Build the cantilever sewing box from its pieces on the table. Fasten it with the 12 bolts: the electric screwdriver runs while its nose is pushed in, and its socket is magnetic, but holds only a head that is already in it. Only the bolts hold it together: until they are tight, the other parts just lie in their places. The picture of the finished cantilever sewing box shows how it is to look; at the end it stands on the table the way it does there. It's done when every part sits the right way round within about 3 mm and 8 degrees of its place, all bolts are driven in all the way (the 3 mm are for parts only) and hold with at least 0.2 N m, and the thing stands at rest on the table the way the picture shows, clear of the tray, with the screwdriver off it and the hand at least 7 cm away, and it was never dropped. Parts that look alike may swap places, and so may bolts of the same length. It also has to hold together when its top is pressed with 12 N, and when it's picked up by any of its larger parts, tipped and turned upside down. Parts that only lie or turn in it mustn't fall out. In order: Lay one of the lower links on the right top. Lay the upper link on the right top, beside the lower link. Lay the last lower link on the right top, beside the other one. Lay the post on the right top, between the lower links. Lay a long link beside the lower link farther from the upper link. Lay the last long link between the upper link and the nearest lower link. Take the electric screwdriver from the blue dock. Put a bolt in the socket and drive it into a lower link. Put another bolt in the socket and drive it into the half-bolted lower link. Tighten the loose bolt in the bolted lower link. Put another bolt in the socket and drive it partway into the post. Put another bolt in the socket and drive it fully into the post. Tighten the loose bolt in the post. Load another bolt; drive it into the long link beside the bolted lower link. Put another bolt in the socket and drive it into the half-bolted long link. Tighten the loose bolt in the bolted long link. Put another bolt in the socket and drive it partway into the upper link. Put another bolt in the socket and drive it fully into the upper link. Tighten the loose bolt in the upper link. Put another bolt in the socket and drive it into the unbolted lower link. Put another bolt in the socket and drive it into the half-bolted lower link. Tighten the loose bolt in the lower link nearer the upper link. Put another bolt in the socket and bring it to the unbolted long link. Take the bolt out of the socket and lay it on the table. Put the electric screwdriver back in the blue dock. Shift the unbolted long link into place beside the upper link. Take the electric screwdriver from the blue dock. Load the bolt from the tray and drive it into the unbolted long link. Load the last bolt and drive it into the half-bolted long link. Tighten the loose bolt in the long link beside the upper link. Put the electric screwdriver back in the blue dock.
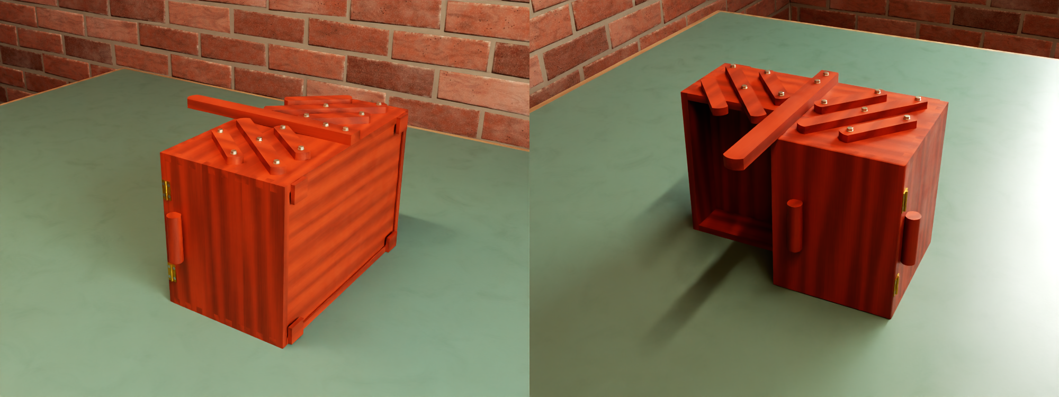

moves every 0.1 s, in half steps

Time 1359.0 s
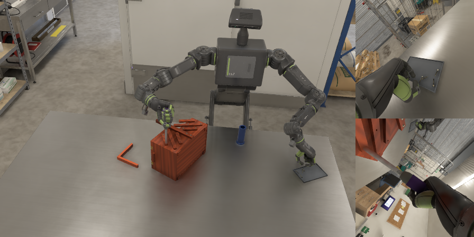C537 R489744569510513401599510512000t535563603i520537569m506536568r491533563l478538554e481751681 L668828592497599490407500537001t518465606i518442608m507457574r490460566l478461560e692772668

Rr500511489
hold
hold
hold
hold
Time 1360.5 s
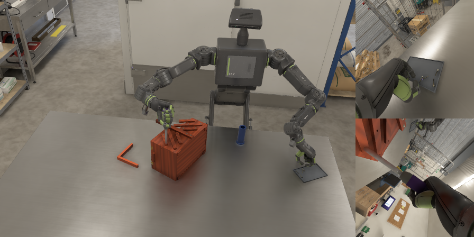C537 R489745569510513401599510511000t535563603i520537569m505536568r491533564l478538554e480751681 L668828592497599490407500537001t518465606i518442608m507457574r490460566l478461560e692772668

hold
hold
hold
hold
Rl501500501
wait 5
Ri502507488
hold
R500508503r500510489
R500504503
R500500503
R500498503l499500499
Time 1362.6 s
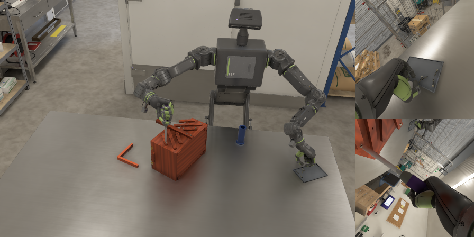C537 R488741571510512401599510511000t535563603i520537569m506536568r491533564l478537554e479750683 L667828592497599490407500537001t518465606i518442608m507457574r490460566l478461560e692772668

R489474553l501500501
R486488561
R486498558i501507488r499510489e471518547
R490498547
R494500531
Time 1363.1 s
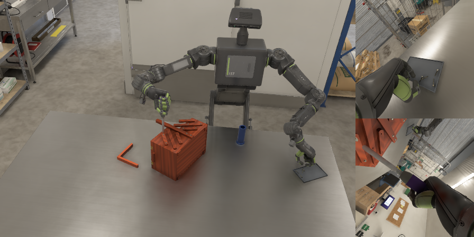C537 R485739584510512401599510511000t535563603i520537569m506536568r491533564l479537555e470753696 L667828592497599490407501537001t518465606i518442608m507457574r490460566l478461560e692772668

R499504514
hold
hold
R503496503l499500499
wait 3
Rl501500501
hold
Rr498510489
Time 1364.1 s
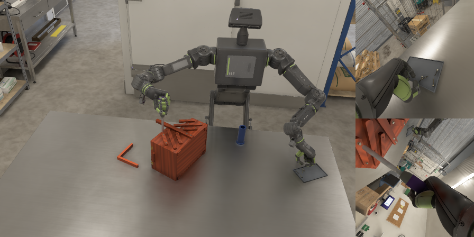C537 R484740585510513401599510511000t535563603i520537569m505536568r490533564l478537555e470754697 L667828592497599490407501537001t518465606i518442608m507457574r490460566l478461560e692772668

Ri501508489
hold
hold
Rr499510489
hold
hold
hold
Rl500500499
Rr500510489
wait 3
Rl499500500
hold
hold
Rl501500501
hold
Rr499510489
hold
Rm500507490
Ri501507488
R504500502
R504504502
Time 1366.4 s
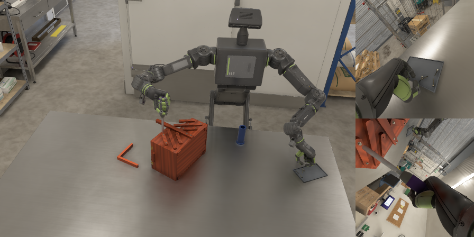C537 R484740585510513401599510511000t535563603i520537569m505536568r491533563l479537555e470754697 L667828592497599490407501537001t518465606i518442608m507457574r490460566l478461560e692772668

R506506501
R506508501
R506508501m500508491l499500500
R504506502
R503502503
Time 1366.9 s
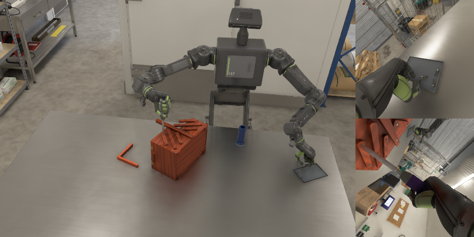C537 R485743585510513401599510511000t535563603i520537569m505536568r491533563l478537555e470755698 L667828592497599490407501537001t518465606i518442608m507457574r490460566l478461560e692772668

hold
Rl501500500
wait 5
R503498503
R503502503
R503506500
R503508500
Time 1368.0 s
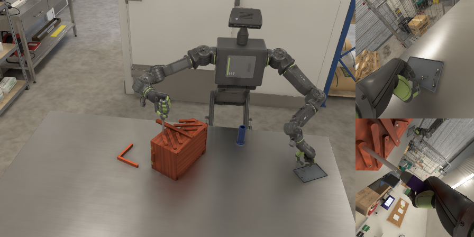C537 R485744585510513401599510511000t535563603i520537569m505536568r491533563l478537555e470756698 L668828592497599490407501537001t518465606i518442608m507457574r490460566l478461560e692772668

R503508500
R502508499i501508489r499510489
R502508499
R501508502
R501508502
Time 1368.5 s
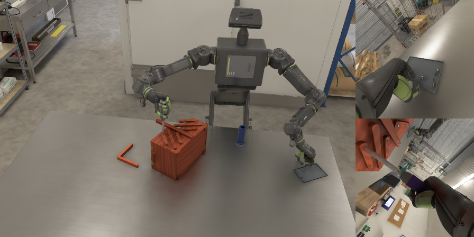C537 R485744585510513401599510511000t535563603i520537569m505536568r491533563l478537555e470756697 L668828592497599490407500537001t518465606i518442608m507457574r490460566l478461560e692772668

R501508502500500500500l500501499
hold
hold
R501508502m500508491
Ri502507488
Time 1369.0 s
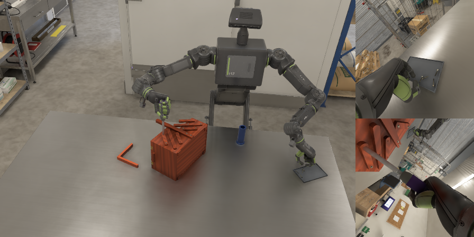C537 R485745585511513401599510512000t535563603i520537569m505536568r491533564l478538554e470756697 L668828592497599490407500537001t518465606i518442608m507457574r490460566l478461560e692772668

R500508500
Rl500499501
hold
R501508502
hold
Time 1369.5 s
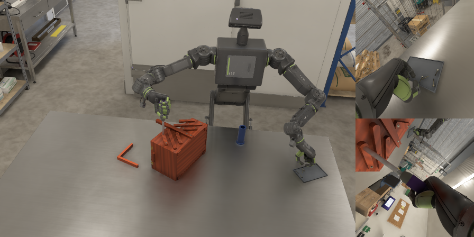C537 R485745585510513401599510512000t535563603i520537569m505536568r491533564l478537555e470756697 L668828592497599490407500537001t518465606i518442608m507457574r490460566l478461560e692772668

hold
hold
hold
Rm501508491
hold
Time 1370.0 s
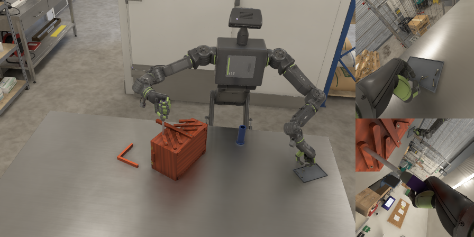C537 R485745585510513401599510511000t535563603i520537569m505536568r491533564l478537555e470756697 L668828592497599490407500537001t518465606i518442608m507457574r490460566l478461560e692772668

R501506502
R501502502
R501500502
R501496504
R501492504
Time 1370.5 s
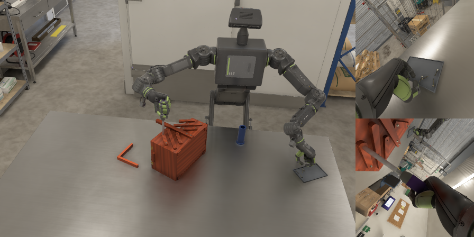C537 R485744585510514401599510512000t535563603i520537569m506536568r491533564l478537555e470755697 L668828592497599490407500537001t518465606i518442608m507457574r490460566l478461560e692772668

R501486504r500510488
R503474503i501507488
R504458505
R504450505m500508490r499510488
R504452502
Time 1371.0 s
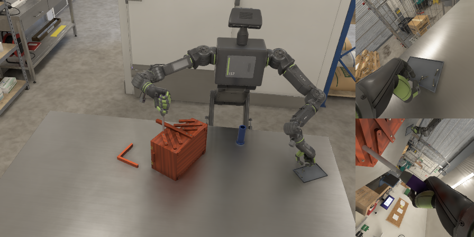C537 R485736585510513401599510511000t535563603i520537569m506536568r491532563l478537555e470753696 L668828592497599490407501537001t518465606i518442608m507457574r490460566l478461560e692772668

R504460502
R503474503
R501484504m499508491
hold
hold
hold
hold
Rm500508491
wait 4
Rr499510489
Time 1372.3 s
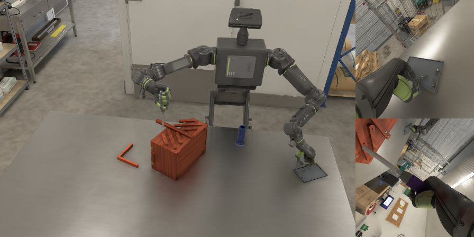C537 R485732585510513401599510511000t535563603i520537569m505536568r491532563l478537555e471750695 L667828592497599490407501537001t518465606i518442608m507457574r490460566l478461560e692772668

hold
Rm501508491
hold
hold
hold
hold
Rm500508491
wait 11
Rm499508491
hold
hold
hold
hold
Ri501508489m500508491
hold
hold
hold
hold
Rm501508491
hold
hold
hold
hold
hold
hold
hold
hold
hold
Rm500508492
Rr499511490
hold
hold
Rr499510489
hold
hold
Rm499508491
hold
hold
Rr499510488
hold
Ri502507488
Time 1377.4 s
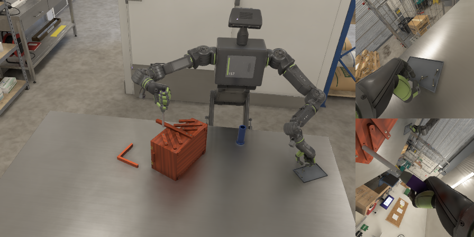C537 R485732585510513401599510511000t535563603i520537569m505536568r491533564l478537555e471750695 L667828592497599490407501537001t518465606i518442608m507457574r490460566l478461560e692772668

Rm500508490
hold
Rm501508490
hold
Ri501507488
hold
Rm500508491
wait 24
Rr500510488
hold
hold
Ri501508489
Rm499508491
hold
L502500499
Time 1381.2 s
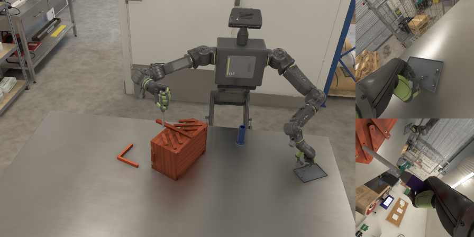C537 R485732585510513401599510511000t535563603i520537569m505536568r491532563l478537555e471750695 L667828592497599490407501537001t518465606i518442608m507457574r490460566l478461560e692772668

Rm500508491r499510489 L500500497
L499500496
L499502493499500498500
L498504491
L498504491
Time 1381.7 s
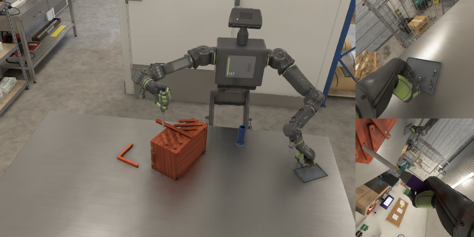C537 R485732585510513401599510511000t535563603i520537569m505536568r491533563l478537555e471750695 L667829590497599490407501537001t518465606i518442608m507457574r490460566l478461560e690772666

L499502493499500498500
L498502494
L498504494
L499504493499500498500
Rm501508491 L498502491
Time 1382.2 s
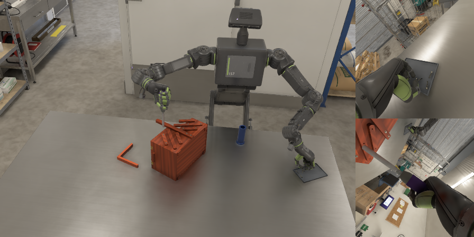C537 R485732585510513401599510511000t535563603i520537569m505536568r491533563l478537555e471750695 L666831588499599489407503537001t518465606i518442608m507457574r490460566l478461560e687773665

L498502491499500498500
L498504494
L499506496
Rm500508491 L499506496499500498500
Rr499510489 L500506497
